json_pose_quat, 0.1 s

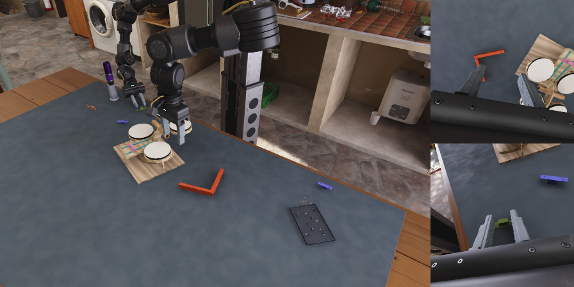R 357 -224 24, 5 88 -47, 100 -6 0, 30. L 471 389 256, 1 0 -100, 23 -97 1, 60. Camera 788 1087 823, -44 -65 -62, -83 56 0
{"right": {"position": [0.357, -0.224, 0.024], "rotation": [0.353, -0.624, -0.588, -0.375], "gripper": 0.030}, "left": {"position": [0.471, 0.389, 0.256], "rotation": [0.002, 0.993, 0.114, 0.003], "gripper": 0.060}}

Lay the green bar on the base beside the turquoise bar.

{"right": {"position": [0.358, -0.223, 0.034], "rotation": [0.301, -0.653, -0.616, -0.322]}}
